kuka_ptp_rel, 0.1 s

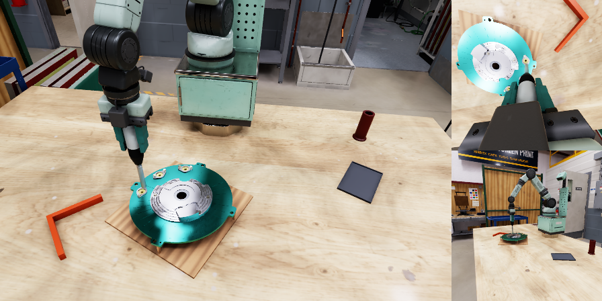R joints 15 32 -1 115 1 33 -15, 414 -146 192, -2 0 -100, -2 -100 0, 35. Camera 916 107 600, -78 -6 -62, -11 99 3

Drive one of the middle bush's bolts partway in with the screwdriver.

GRIP(0.0)
